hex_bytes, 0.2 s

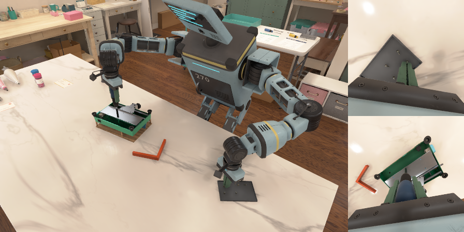R -291 625 972, -1 100 -1, -64 0 77, 34. L 227 812 600, 0 100 0, -49 0 87, 2. Base. Camera 827, 0 60 80, 100 -1 0

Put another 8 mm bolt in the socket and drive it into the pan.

804803806800800800FF8800800800800800800FFF800800800
